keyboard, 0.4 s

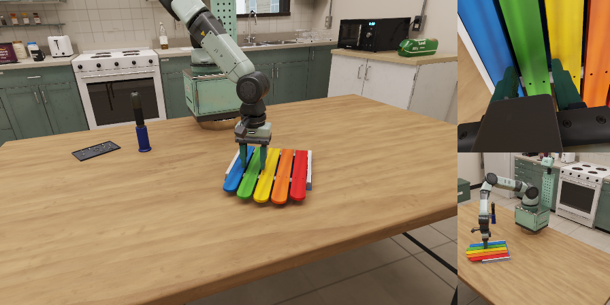R 58 385 725, 0 100 0, 96 0 -27, 46. Camera 431, -2 43 90, 100 4 0

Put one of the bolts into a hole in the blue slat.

> r5 w1
